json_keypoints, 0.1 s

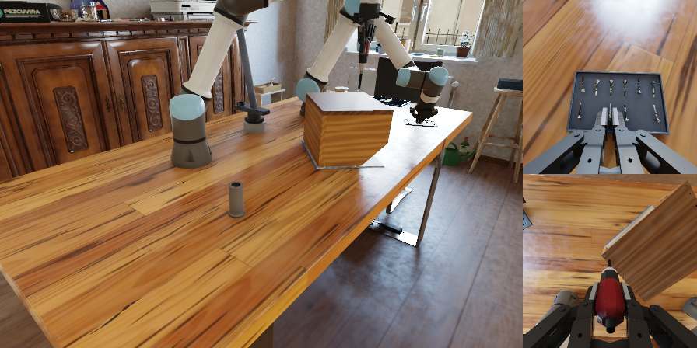R 412 169 378, 0 -1 -100, 6 -100 1, 30. L 557 590 30, -25 49 -84, 89 47 1, 6. Camera 989 -1130 489, -58 69 -43, 76 64 1
{"right": {"points": [412.4, 170.3, 498.3, 410.3, 194.3, 378.1, 413.2, 144.5, 378.4]}, "left": {"points": [587.1, 531.3, 130.8, 568.6, 595.7, 30.4, 545.5, 583.6, 30.2]}}

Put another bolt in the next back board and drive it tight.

{"right": {"points": [407.7, 171.0, 498.1, 406.0, 190.1, 378.0, 408.4, 150.2, 378.3]}, "left": {"points": [587.0, 531.5, 130.6, 566.0, 594.5, 30.2, 548.1, 585.1, 30.0]}}
